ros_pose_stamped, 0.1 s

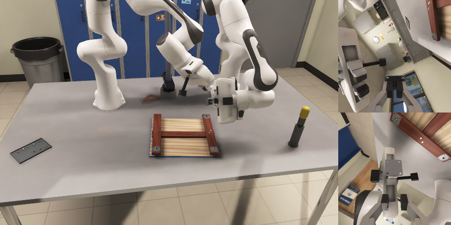R 451 89 1044, 21 66 -72, -87 -21 -45, 20. L 480 105 991, -1 -100 0, 50 -1 -87, 6. Camera 1417 -241 1576, -82 14 -55, 16 99 2
right_pose: {position: {x: 0.4513, y: 0.0893, z: 1.0445}, orientation: {x: -0.772, y: 0.515, z: 0.103, w: 0.359}}
right_gripper: {position: 0.0198}
left_pose: {position: {x: 0.4797, y: 0.1055, z: 0.9910}, orientation: {x: 0.184, y: 0.681, z: -0.685, w: 0.181}}
left_gripper: {position: 0.0057}

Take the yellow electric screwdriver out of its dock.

right_pose: {position: {x: 0.4513, y: 0.0832, z: 1.0445}, orientation: {x: -0.772, y: 0.515, z: 0.103, w: 0.359}}
left_pose: {position: {x: 0.4793, y: 0.1096, z: 0.9911}, orientation: {x: 0.189, y: 0.683, z: -0.681, w: 0.184}}
left_gripper: {position: 0.0000}
